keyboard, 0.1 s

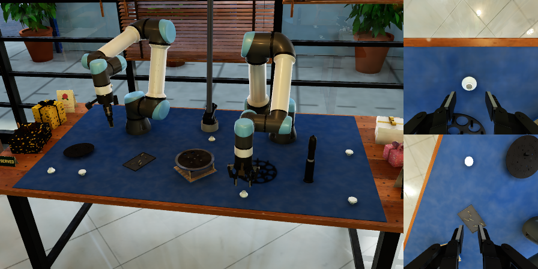R -471 850 1672, 5 100 -2, -29 3 96, 26. L 138 1030 1398, 0 100 2, -98 0 19, 52. Camera 1867, -2 49 87, 100 4 0

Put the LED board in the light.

R> a12 f7 w7 e4 L> f2
